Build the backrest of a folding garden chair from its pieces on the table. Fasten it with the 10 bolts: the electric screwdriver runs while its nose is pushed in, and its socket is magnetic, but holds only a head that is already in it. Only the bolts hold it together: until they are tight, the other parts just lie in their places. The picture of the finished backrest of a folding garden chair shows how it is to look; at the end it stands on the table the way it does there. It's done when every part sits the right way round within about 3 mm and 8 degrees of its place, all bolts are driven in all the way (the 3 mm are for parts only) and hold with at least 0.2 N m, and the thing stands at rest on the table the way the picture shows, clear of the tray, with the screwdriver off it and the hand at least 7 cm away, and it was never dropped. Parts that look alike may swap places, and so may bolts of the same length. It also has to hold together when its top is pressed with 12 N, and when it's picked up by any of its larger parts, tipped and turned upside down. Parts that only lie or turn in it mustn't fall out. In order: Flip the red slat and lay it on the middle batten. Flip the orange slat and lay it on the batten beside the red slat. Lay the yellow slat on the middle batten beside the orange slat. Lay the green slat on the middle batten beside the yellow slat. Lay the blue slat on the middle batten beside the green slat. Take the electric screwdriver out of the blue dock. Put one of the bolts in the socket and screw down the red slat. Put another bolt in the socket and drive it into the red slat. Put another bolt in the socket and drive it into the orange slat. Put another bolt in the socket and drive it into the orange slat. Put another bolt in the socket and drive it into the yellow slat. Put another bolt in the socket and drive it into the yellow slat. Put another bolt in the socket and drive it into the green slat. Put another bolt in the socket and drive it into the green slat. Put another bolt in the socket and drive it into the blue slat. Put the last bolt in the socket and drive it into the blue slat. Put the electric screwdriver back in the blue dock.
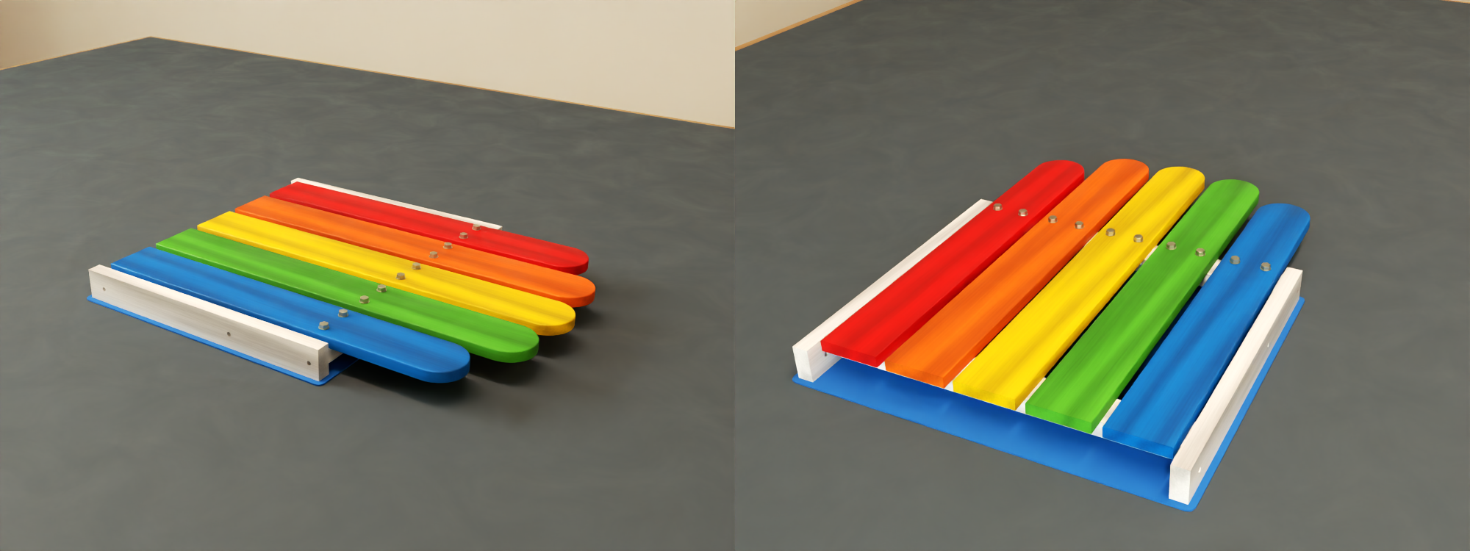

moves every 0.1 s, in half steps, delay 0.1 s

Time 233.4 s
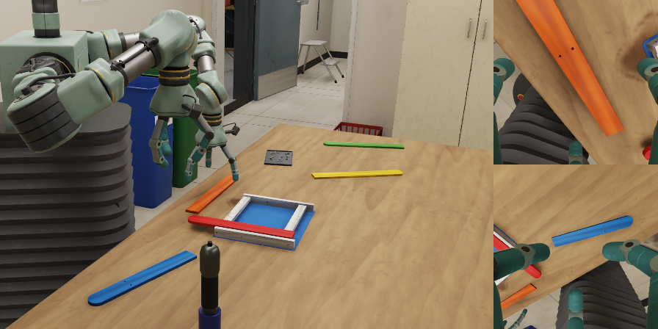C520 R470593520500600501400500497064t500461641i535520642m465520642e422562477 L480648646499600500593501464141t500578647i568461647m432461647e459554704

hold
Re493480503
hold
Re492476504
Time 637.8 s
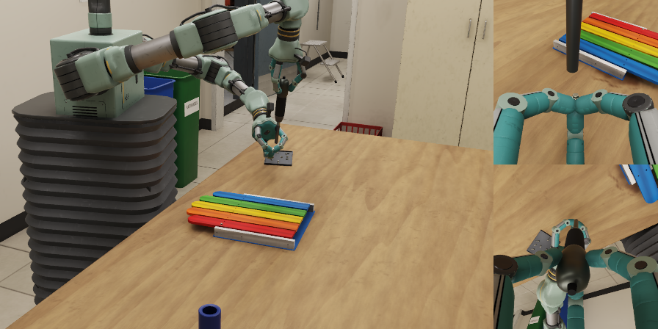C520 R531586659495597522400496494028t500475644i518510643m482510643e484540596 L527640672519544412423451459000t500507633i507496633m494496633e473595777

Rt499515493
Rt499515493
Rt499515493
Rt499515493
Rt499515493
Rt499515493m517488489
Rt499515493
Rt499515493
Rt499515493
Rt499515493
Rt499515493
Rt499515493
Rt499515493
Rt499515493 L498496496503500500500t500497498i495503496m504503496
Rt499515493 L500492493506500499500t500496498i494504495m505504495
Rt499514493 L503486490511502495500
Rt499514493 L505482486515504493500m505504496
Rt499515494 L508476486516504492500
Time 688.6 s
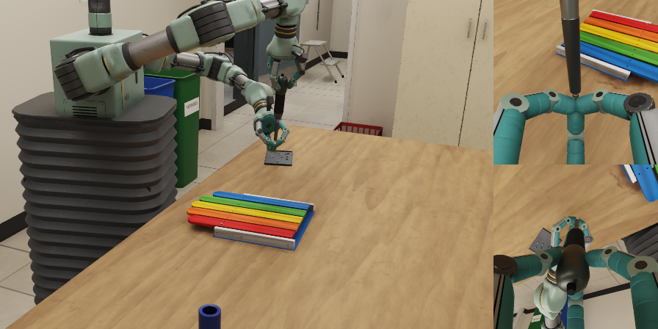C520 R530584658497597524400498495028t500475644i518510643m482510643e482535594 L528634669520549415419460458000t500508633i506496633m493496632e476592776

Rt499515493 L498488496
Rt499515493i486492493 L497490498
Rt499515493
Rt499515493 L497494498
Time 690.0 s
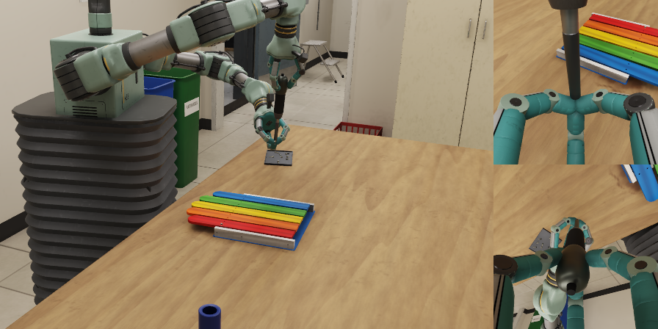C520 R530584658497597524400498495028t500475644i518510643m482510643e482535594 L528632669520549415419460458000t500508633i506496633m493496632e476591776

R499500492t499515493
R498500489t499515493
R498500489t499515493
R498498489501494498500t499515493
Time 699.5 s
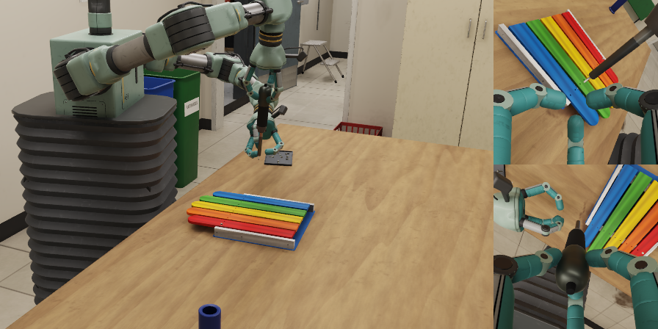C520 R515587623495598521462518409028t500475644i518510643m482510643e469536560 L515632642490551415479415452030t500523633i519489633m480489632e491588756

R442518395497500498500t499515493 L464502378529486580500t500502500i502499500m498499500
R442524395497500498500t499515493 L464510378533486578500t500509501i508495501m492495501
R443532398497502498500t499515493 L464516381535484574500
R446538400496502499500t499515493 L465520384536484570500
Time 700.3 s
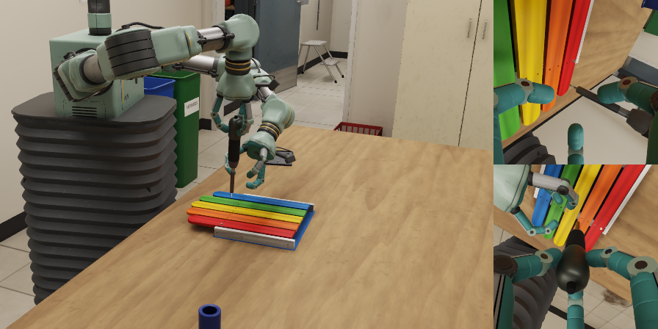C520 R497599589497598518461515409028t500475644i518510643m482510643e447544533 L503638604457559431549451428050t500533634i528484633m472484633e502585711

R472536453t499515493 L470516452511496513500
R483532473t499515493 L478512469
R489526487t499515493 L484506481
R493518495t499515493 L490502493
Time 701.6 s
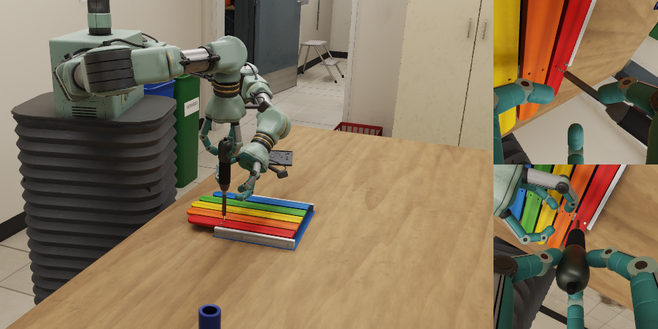C520 R493609579498599517461515409028t500475644i518510643m482510643e438551526 L498642594454559434555460426050t500533634i528484633m472484633e500587697

Rt499515493
Rt499515493
Rt499515493
Rt499515493
Rt499515493
Rt499515493
Rt499515493
Rt499515493
Rt499515493
Rt499515493
Rt499515493
Rt499515493
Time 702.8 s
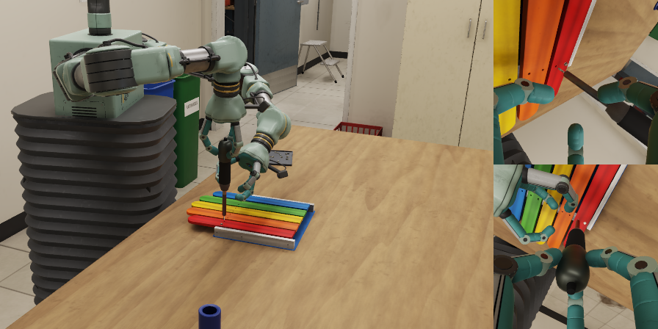C520 R493609579498599517461515409028t500475644i518510643m482510643e438551526 L498642594454559434555460426050t500533634i528484633m472484633e500587697

Rt499515493
Rt499515493m516489490
Rt499515493
Rt499515493
Rt499515493
Rt499515493
Rt499515493
Rt499515493
Rt499515493
Rt499515493
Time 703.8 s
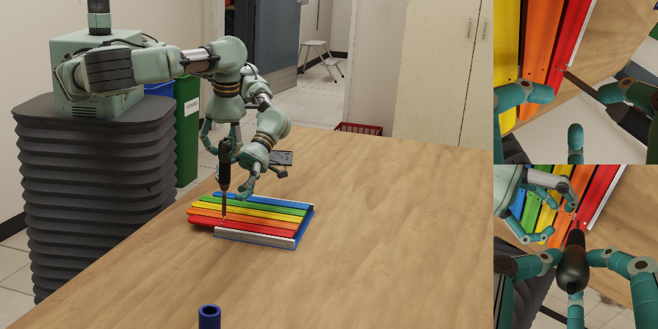C520 R493609579498599517461515409028t500475644i518510643m482510643e438551526 L498642594454559434555460426050t500533634i528484633m472484633e500587697

Rt499515493
Rt499515493
Rt499515493
Rt499515493
Rt499515493
Rt499515493
Rt499515493
Rt499515493
Rt499515493
Rt499515493
Rt499515493
Rt499515493
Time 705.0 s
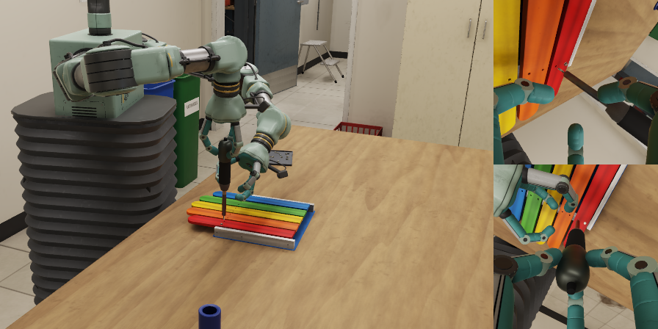C520 R493609579498599517461515409028t500475644i518510643m482510643e438551526 L498642594454559434555460426050t500533634i528484633m472484633e500587697

Rt499515493
Rt499515493
Rt499515493
Rt499515493
Rt499515493
Rt499515493
Rt499515493
Rt499515493
Rt499515493
Rt499515493
Rt499515493
Rt499515493
Rt499515493
Rt499515493
Rt499515493
Rt499515493
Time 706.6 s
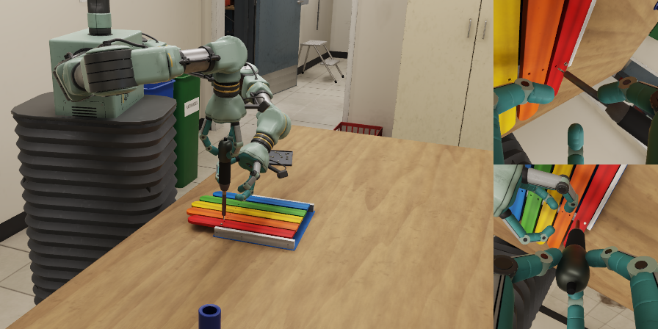C520 R493609579498599517461515409028t500475644i518510643m482510643e438551526 L498642594454559434555460426050t500533634i528484633m472484633e500587697

Rt499515493
Rt499515493
Rt499515493
Rt499515493
Rt499515493
Rt499515493
Rt499515493
Rt499515493
Rt499515493
Rt499515493
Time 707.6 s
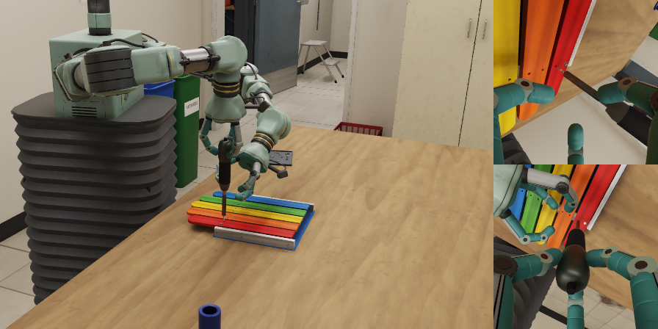C520 R493609579498599517461515409028t500475644i518510643m482510643e438551526 L498642594454559434555460426050t500533634i528484633m472484633e500587697

Rt499515493
Rt499515493
Rt499515493
Rt499515493
Rt499515493
Rt499515493
Rt499515493i485491492
Rt499515493
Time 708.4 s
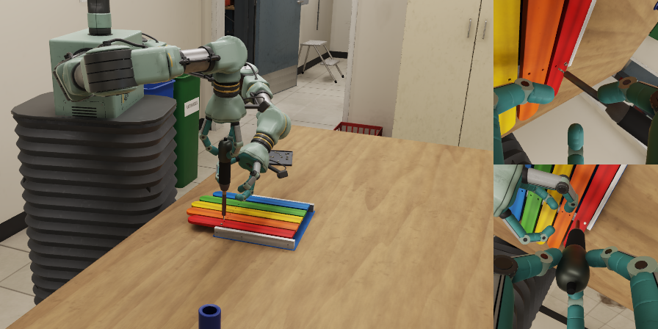C520 R493609579498599517461515409028t500475644i518510643m482510643e438551526 L498642594454559434555460426050t500533634i528484633m472484633e500587697

Rt499515493
Rt499515493
Rt499515493
Rt499515493
Rt499515493
Rt499515493
Rt499515493
Rt499515493
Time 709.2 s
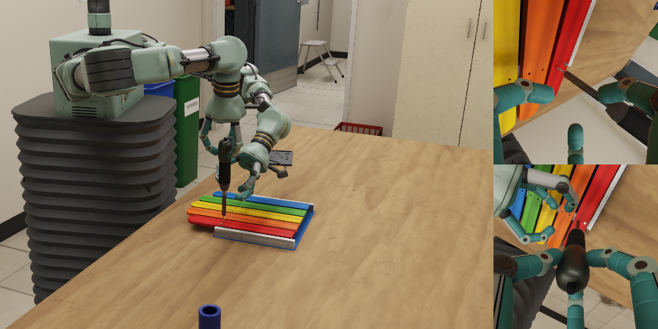C520 R493609579498599517461515409028t500475644i518510643m482510643e438551526 L498642594454559434555460426050t500533634i528484633m472484633e500587697

R499496504t499515493
R500498507t499515493
R500500507t499515493
R500502507t499515493
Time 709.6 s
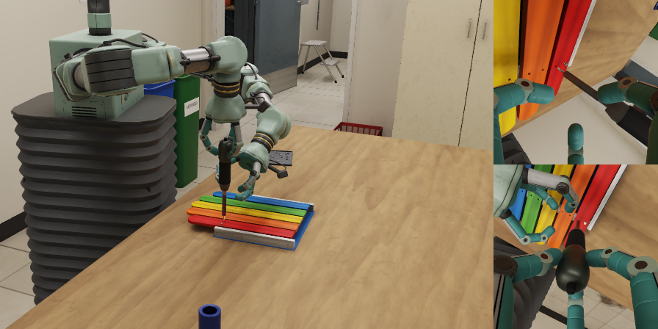C520 R493609580498599517461515409028t500475644i518510643m482510643e439551526 L498642594454559434555460426050t500533634i528484633m472484633e500587697

R499502504t499515493
R499500504t499515493
R498498503t499515493
Rt499515493
Rt499515493
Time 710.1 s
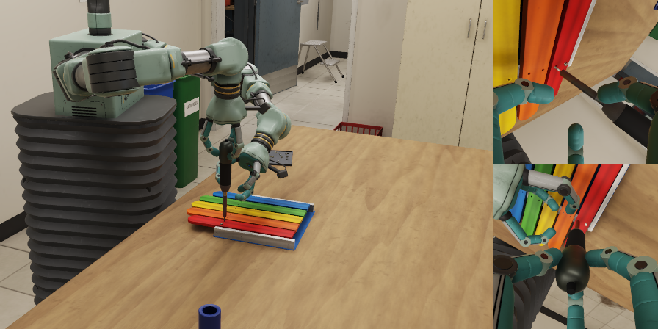C520 R493610580498599517461515409028t500475644i518510643m482510643e439551526 L498642594454559434555460426050t500533634i528484633m472484633e500587697

Rt499515493
Rt499515493
Rt499515493
Rt499515493
Rt499515493
Rt499515493
Rt499515493
Rt499515493
Rt499515493
Rt499515493
Rt499515493
Rt499515493
Rt499515493
Rt499515493
Rt499515493
Rt499515493
Rt499515493
Rt499515493
Rt499515493
Rt499515493
Rt499515493
Rt499515493
Rt499515493
Rt499515493
Rt499515493
Rt499515493
R497498500t499515493
R498498496t499515493
R497498493t499515493
R496498492t499515493
R496496492
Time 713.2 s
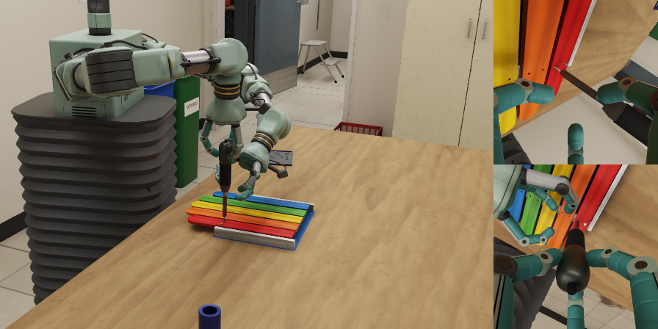C520 R493610579498599517461515409028t500475644i518510643m482510643e439552526 L498641594454559434555460426050t500533634i528484633m472484633e500587697

R496496492
R497496493t499515493
R496496495t499515493
R495498497t499515493
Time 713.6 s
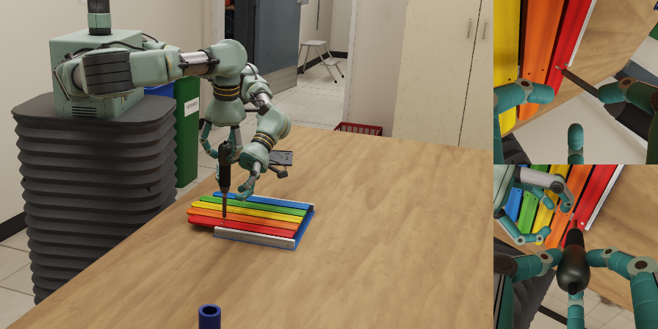C520 R493610578498599517461515409028t500475644i518510643m482511643e437552525 L498642594454559434555460426050t500533634i528484633m472484633e500587697

R496498502498500499500t499515493
R497498508496500499500
R498498516493500500500i484491491
R498496523491500499500
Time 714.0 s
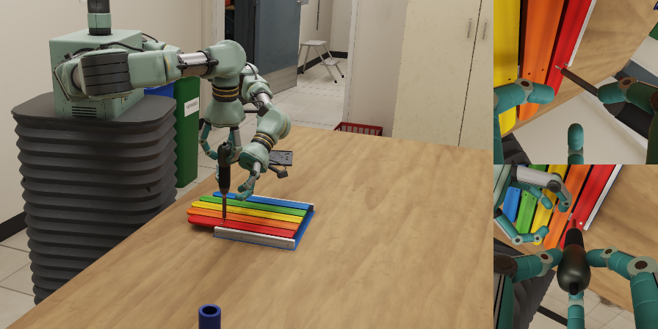C520 R492611578499599516461514409028t500476644i518510644m482511643e438552526 L498641594454559434555460426050t500533634i528484634m472484633e500587697

R498496530488500499500t499514494
R498496533488498499500t499514494
R497498532488498499500t499514494
R498498530491500499500
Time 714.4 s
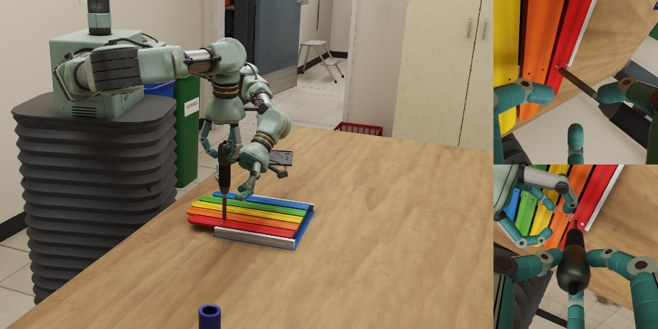C520 R492611582499600509461508408028t500475644i518510643m482511643e443550529 L498641594454559434555460426050t500533634i528484633m472484633e500587697

R497498525491500499500t499515493
R498498520t499515493
R498498513496500499500t499515493
Rt499515493
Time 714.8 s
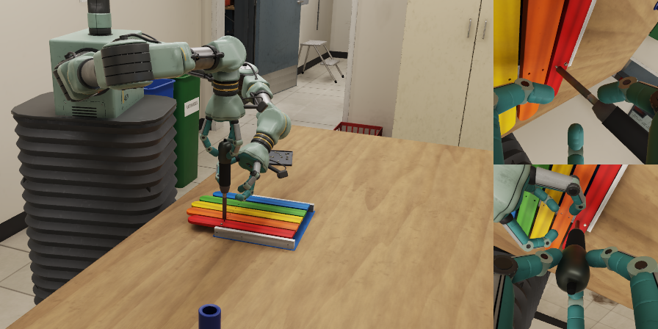C520 R492611586500600505461504408028t500475644i518510643m482510643e446548531 L498641594454559434555460426050t500533634i528484633m472484633e500587697

R498498503
hold
hold
hold
hold
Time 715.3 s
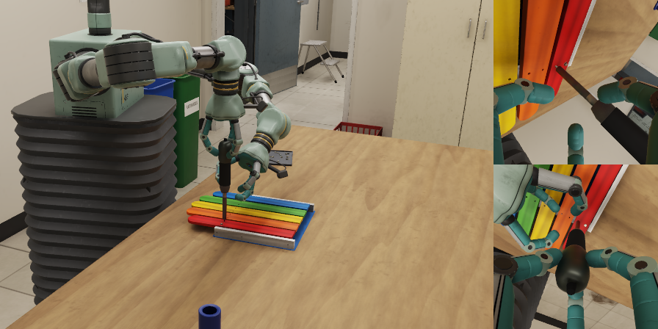C520 R492611586500600504461504408028t500475644i518510643m482510643e446548531 L498641594454559434555460426050t500533634i528484633m472484633e500587697

Re512550494
hold
hold
Ri485491492
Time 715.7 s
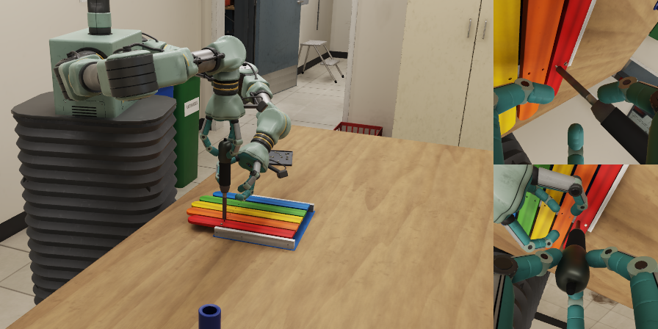C520 R493611586500600504461504408028t500475644i518510643m482510643e448554530 L498642594454559434555460426050t500533634i528484634m472484633e500587697

hold
hold
R498498503
hold
hold
hold
Rm516489491
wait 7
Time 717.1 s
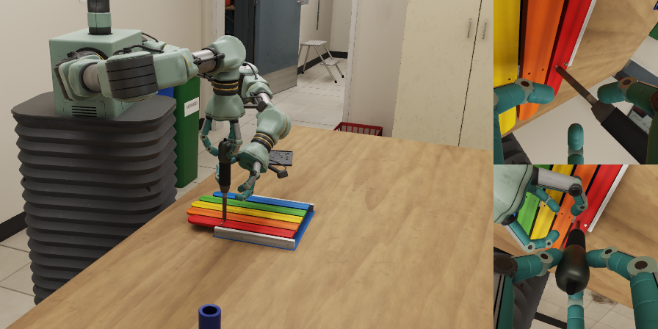C520 R492611586500600504461504408028t500475644i518510643m482510643e448554530 L498641594454559434555460426050t500533634i528484633m472484633e500587697

hold
hold
hold
hold
L497494500
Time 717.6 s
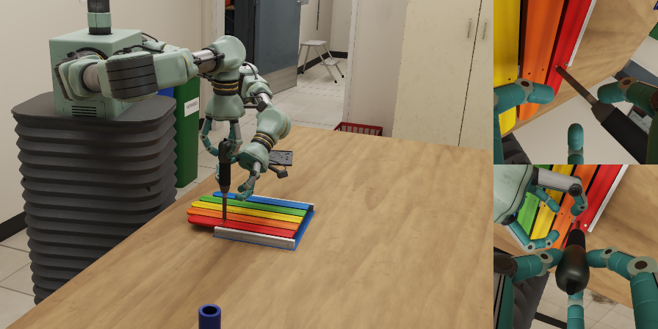C520 R492611586500600504461504408028t500475644i518510643m482510643e448554530 L498641594454559434555460426050t500533634i528484633m472484633e500587697

R498498503497500500500 L497488498
R496500502494500498500 L493480493
R496500502491500499500 L488474489
R496502502t499515494 L485470487
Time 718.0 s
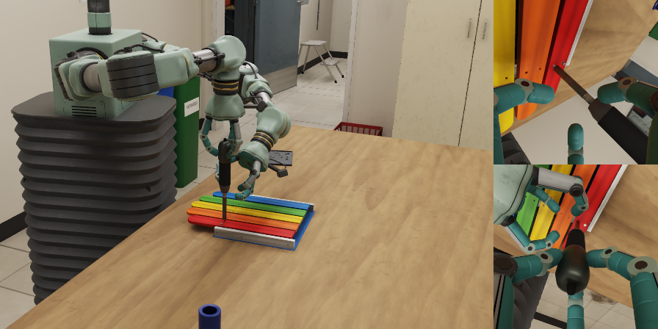C520 R492612586500600502461502408028t500475644i518510643m482510643e448554531 L497640593454559434555460426050t500533634i528484633m472484633e500586696

R497506500496500499500t499515494 L483468486
R497510500t499514494 L486470485
R497512500t499514494 L486474485
R499512502t499514494 L486482485
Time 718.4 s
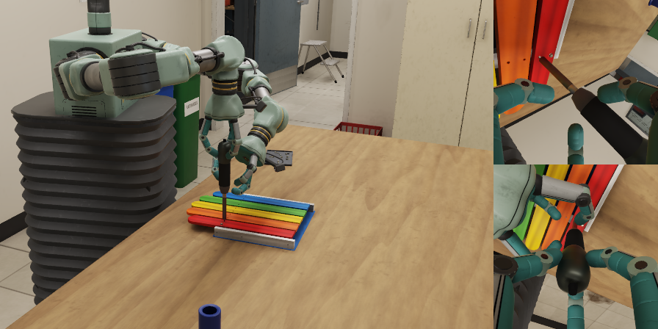C520 R492612586501600500461500408028t500475644i518510643m482511643e449554531 L495635590454560434554460426050t500533634i528484633m472484633e500582694

Rt499514494 L485488487
Rt499514494 L486492488
Rt499514494
R497508500t499514494 L495496497
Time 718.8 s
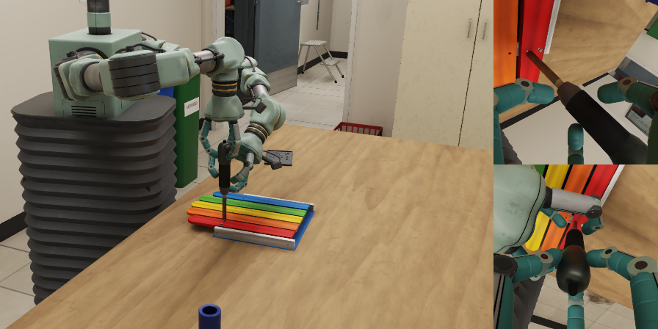C520 R492613586501600500461500408028t500476644i518510643m482511643e449554531 L493633588454560434555460426050t500533634i528484633m472484633e500582692

R497508500t499514494
Rt499514494 Lt500495499i496502499m504503499
R499508502t499514494
Rt499514494 Li496502499m504502499
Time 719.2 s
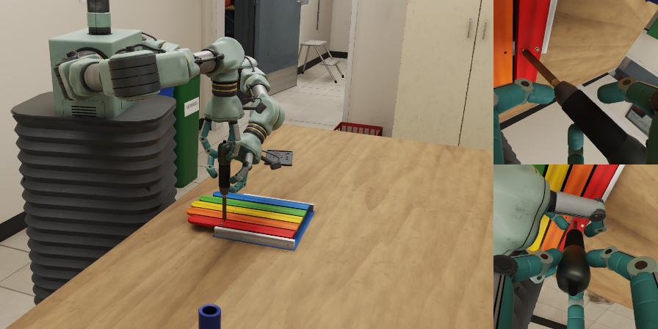C520 R492613586501600500461500408028t500476644i518510643m482511643e449554531 L492633587454560434555460426046t500531633i527484633m473485633e500582692

Rt499514494 Lm503501500
Rt499514494
Rt499514494 Lt500499500i499501500
Rt499514494 Lt500494500i496503500m504503500
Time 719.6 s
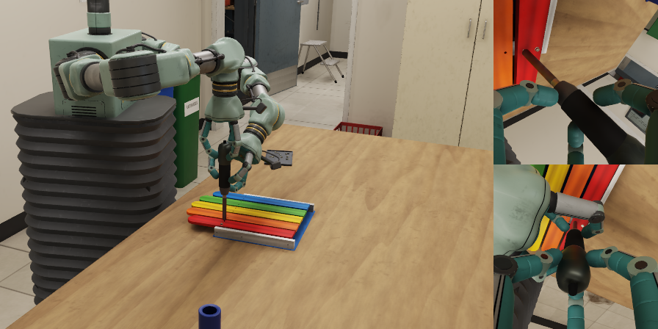C520 R492613587501600500461500408028t500476644i518510643m482511643e449554531 L492633587454559434555460426040t500528633i524486633m477486633e500582692

Rt499514494 Lt500495500m504503500
Rt499514494 Lt500496500i496502500m504503500
Rt499514494 Lt500499499i496502498m504502498
R497506500t499514494 Lt500494495i489506493m510506493
